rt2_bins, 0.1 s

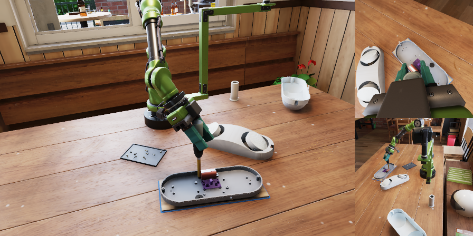R 444 22 163, 43 45 -78, 71 -70 -2, 35. Camera 967 -203 556, -84 24 -49, 30 95 -5

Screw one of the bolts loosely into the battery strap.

0 129 129 130 128 128 128 255
